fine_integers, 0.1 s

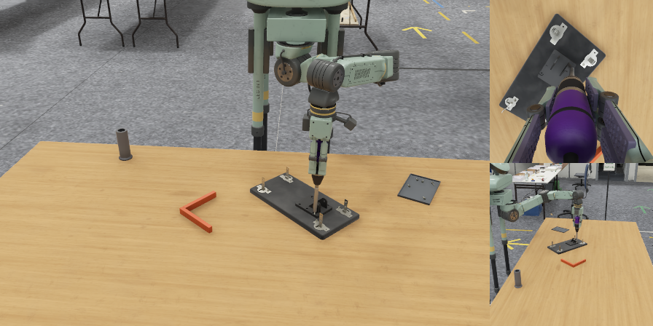R 758 74 183, -1 0 -100, 99 -14 -1, 36. Base. Camera 1823 -4 788, -86 -10 -50, -11 99 -1
75788,7363,18282,-23657,-20602,71,3563,0,0,0

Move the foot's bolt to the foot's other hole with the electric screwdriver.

75917,7303,18380,-23658,-20600,65,1978,-5,19,1
